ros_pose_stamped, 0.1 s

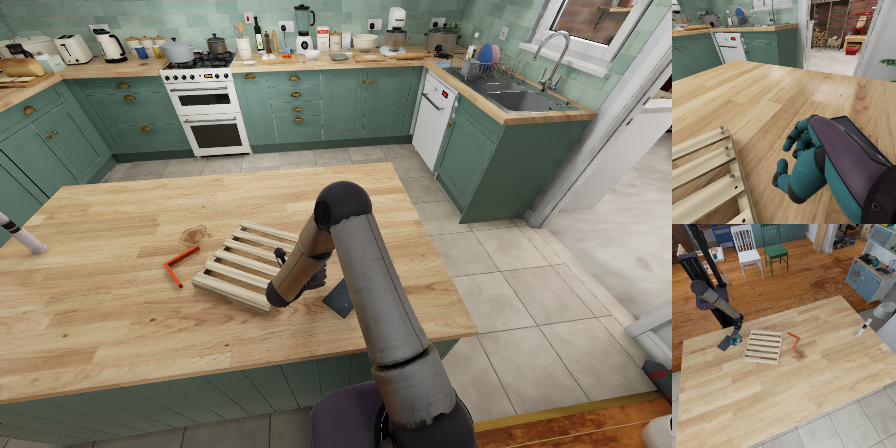R 563 162 45, 62 13 -77, 24 -97 3, 4, tips 18 33 106, 18 61 108, 6 44 74, -10 40 66, -21 39 59. Base. Camera 23 144 807, 70 -9 -71, -13 -99 0
pose: {position: {x: 0.5629, y: 0.1624, z: 0.0453}, orientation: {x: -0.934, y: -0.120, z: -0.337, w: 0.028}}
gripper: {position: 0.0044}
thumb: {thumb_x: 0.0179, thumb_y: 0.0329, thumb_z: 0.1062}
index: {index_x: 0.0183, index_y: 0.0611, index_z: 0.1081}
middle: {middle_x: 0.0059, middle_y: 0.0437, middle_z: 0.0739}
ring: {ring_x: -0.0102, ring_y: 0.0402, ring_z: 0.0659}
little: {little_x: -0.0212, little_y: 0.0391, little_z: 0.0592}
base: {forward: 0.0000, left: 0.0000, turn_left: 0.000}

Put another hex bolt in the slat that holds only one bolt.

pose: {position: {x: 0.5319, y: 0.1300, z: 0.0389}, orientation: {x: -0.978, y: -0.102, z: -0.180, w: 0.003}}
gripper: {position: 0.0046}
thumb: {thumb_x: 0.0179, thumb_y: 0.0327, thumb_z: 0.1063}
index: {index_x: 0.0183, index_y: 0.0612, index_z: 0.1081}
middle: {middle_x: 0.0058, middle_y: 0.0437, middle_z: 0.0740}
ring: {ring_x: -0.0101, ring_y: 0.0402, ring_z: 0.0660}
little: {little_x: -0.0211, little_y: 0.0391, little_z: 0.0586}
